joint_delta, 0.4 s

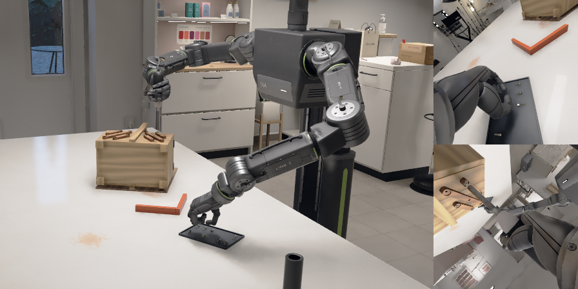R joints 47 77 -57 116 -34 39 9, 478 -182 292, 79 59 -19, -62 75 -24, 0, tips 13 40 101, 16 46 104, 4 29 99, -11 39 103, -23 39 91. L joints 49 59 -79 85 100 -32 -25, 500 254 25, -14 -18 -97, -80 60 0, 3, tips 14 -28 91, 15 -51 92, 6 -37 62, -9 -34 55, -18 -32 50. Torso joints 746. Base. Camera 1152 1484 622, -47 -84 -26, -88 48 4

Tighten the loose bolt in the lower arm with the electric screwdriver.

R491499498497502499489500t503515493i501483492m500499499l499498500 L500500500500500500500501t500500500i500500500m500500500r500500500l500500500 B500500500
